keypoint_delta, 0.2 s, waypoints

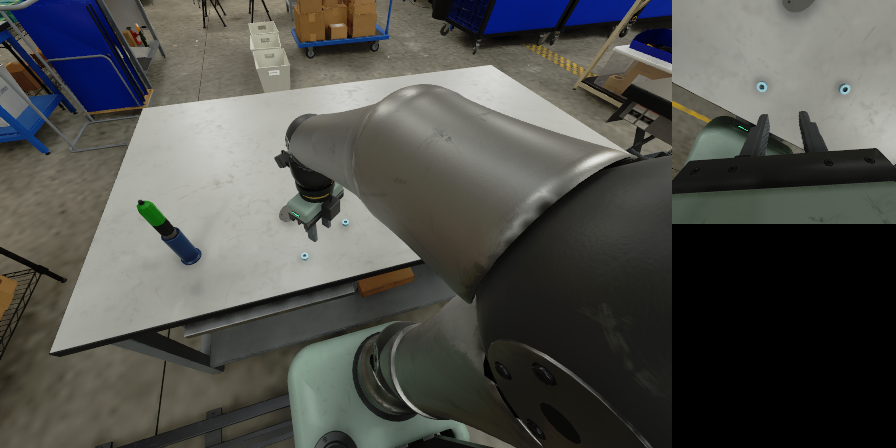R -36 445 322, 0 100 1, 61 -1 79, 36. Base. Camera 548, 0 80 60, 100 0 0

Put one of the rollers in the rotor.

R461550484503500498493500506
